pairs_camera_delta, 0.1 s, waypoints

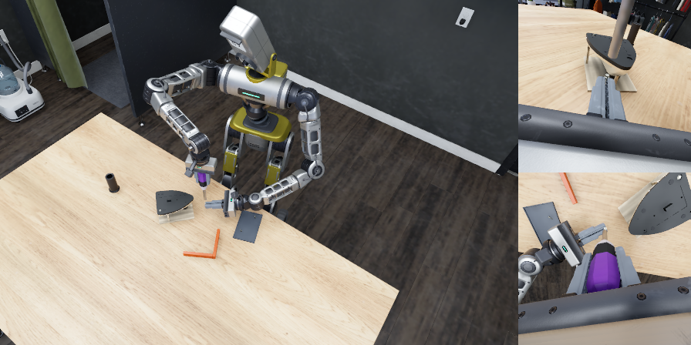R -221 31 1552, -4 65 76, -98 -16 9, 32. L -219 140 1683, -99 8 11, 1 -76 65, 2. Base. Camera 2222, 5 -64 -76

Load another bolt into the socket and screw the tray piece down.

R: position x=-1 y=+13 z=+15 grip=-31 | L: position x=+0 y=+0 z=+0 rotation rx=-0.1 ry=+0.3 rz=-0.3 grip=+1 | base forward=+0 left=+0 turn_left=+0.0
